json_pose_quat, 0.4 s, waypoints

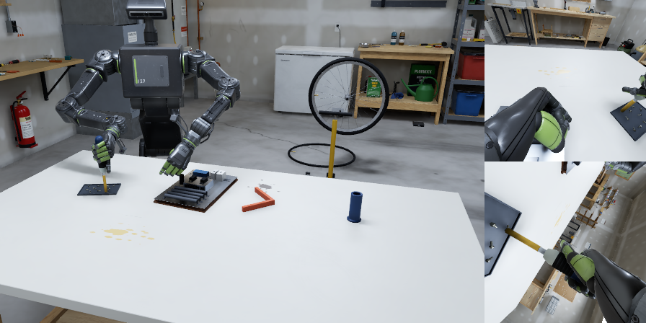R 641 -172 909, 59 -76 -28, 77 63 -9, 0, tips 65 97 77, 21 32 76, 5 28 64, -11 28 63, -27 38 70. L 638 96 857, -17 -61 -77, -98 15 10, 0, tips 21 -44 80, 17 -47 124, 6 -44 74, -10 -40 66, -22 -38 60. Base. Camera 2139 307 1476, -93 6 -36, 6 100 0
{"right": {"position": [0.641, -0.172, 0.909], "rotation": [0.526, 0.317, 0.735, -0.289], "gripper": 0.000, "thumb": [0.065, 0.097, 0.077], "index": [0.021, 0.032, 0.076], "middle": [0.005, 0.028, 0.064], "ring": [-0.011, 0.028, 0.063], "little": [-0.027, 0.038, 0.070]}, "left": {"position": [0.638, 0.096, 0.857], "rotation": [0.285, 0.626, -0.702, 0.183], "gripper": 0.000, "thumb": [0.021, -0.044, 0.080], "index": [0.017, -0.047, 0.124], "middle": [0.006, -0.044, 0.074], "ring": [-0.010, -0.040, 0.066], "little": [-0.022, -0.038, 0.060]}, "base": [0.000, 0.000, 0.000]}

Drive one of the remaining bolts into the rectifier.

{"right": {"position": [0.631, -0.159, 0.909], "rotation": [0.482, 0.419, 0.680, -0.361], "thumb": [0.064, 0.096, 0.080], "index": [0.021, 0.031, 0.072], "middle": [0.005, 0.031, 0.059], "ring": [-0.011, 0.030, 0.059], "little": [-0.027, 0.039, 0.068]}, "left": {"thumb": [0.022, -0.044, 0.080], "middle": [0.006, -0.043, 0.075], "ring": [-0.010, -0.040, 0.065]}}
